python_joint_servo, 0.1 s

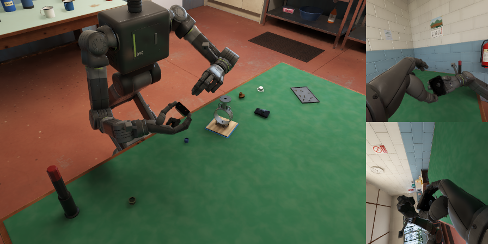R joints 15 13 10 105 95 -65 71, 488 -148 236, 2 87 50, 84 25 -48, 51, tips 15 16 124, 24 81 125, 6 81 125, -10 43 56, -22 42 51. L joints 52 21 -37 103 83 -47 7, 484 -73 282, -9 -79 -60, -61 52 -60, 83, tips 15 2 124, 24 -96 125, 6 -96 125, -10 -40 66, -22 -39 59. Torso joints 248. Base. Camera 1073 -669 835, -57 52 -64, 67 74 0
right.servo_j([0.268, 0.225, 0.172, 1.839, 1.666, -1.132, 1.234])
right.gripper.move(0.051)
right.move_thumb(0.015, 0.016, 0.124)
right.move_index(0.024, 0.081, 0.125)
right.move_middle(0.006, 0.081, 0.125)
right.move_ring(-0.010, 0.043, 0.056)
right.move_little(-0.022, 0.042, 0.051)
left.servo_j([0.911, 0.364, -0.653, 1.794, 1.444, -0.814, 0.118])
left.gripper.move(0.083)
left.move_thumb(0.015, 0.002, 0.124)
left.move_index(0.024, -0.096, 0.125)
left.move_middle(0.006, -0.096, 0.125)
left.move_ring(-0.010, -0.040, 0.066)
left.move_little(-0.022, -0.039, 0.059)
torso.move(0.248)
base.move(0.000, 0.000, 0.000)

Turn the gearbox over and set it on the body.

right.servo_j([0.254, 0.208, 0.161, 1.883, 1.638, -1.085, 1.355])
right.gripper.move(0.036)
right.move_thumb(0.016, 0.027, 0.123)
right.move_index(0.024, 0.076, 0.125)
right.move_middle(0.006, 0.075, 0.124)
left.servo_j([0.899, 0.330, -0.678, 1.775, 1.417, -0.790, 0.103])
left.move_little(-0.021, -0.039, 0.059)
